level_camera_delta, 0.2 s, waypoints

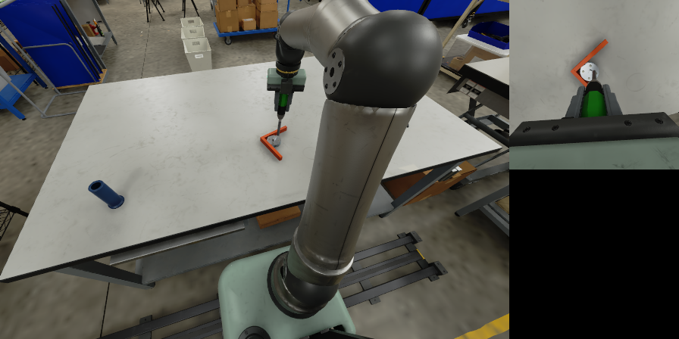R 94 386 560, 0 100 3, 100 0 -5, 27. Base. Camera 551, 0 80 60, 100 0 0

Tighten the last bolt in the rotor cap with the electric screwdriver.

R500499500500500500473
